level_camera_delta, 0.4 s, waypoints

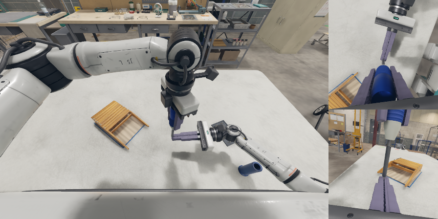R 48 496 218, -98 18 0, 0 0 100, 1. L 37 354 217, 0 100 0, 41 0 -91, 37. Base. Head 0 52. Camera 610, 0 79 62, 100 0 0

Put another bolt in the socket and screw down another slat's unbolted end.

R500499500500500500499 L500499500500490499463 B500500500 E500501
